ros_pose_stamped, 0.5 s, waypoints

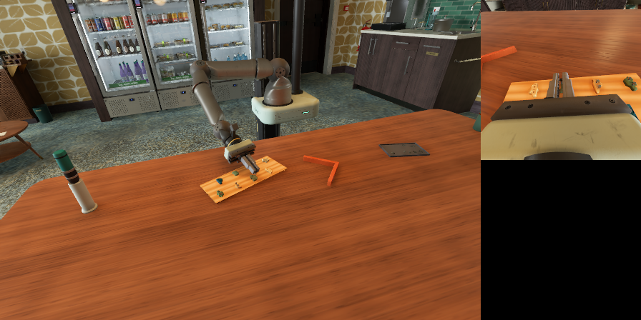R 537 -271 44, 87 33 -37, 36 -93 0, 6. Base. Camera 1220 -443 522, -84 15 -53, 22 97 -8
pose: {position: {x: 0.5367, y: -0.2714, z: 0.0437}, orientation: {x: -0.815, y: -0.151, z: -0.550, w: 0.102}}
gripper: {position: 0.0061}
base: {forward: 0.0000, left: 0.0000, turn_left: 0.000}

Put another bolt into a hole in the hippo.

pose: {position: {x: 0.5435, y: -0.2770, z: 0.0357}, orientation: {x: -0.815, y: -0.151, z: -0.550, w: 0.101}}
gripper: {position: 0.0034}
base: {forward: 0.0000, left: -0.0001, turn_left: 0.000}
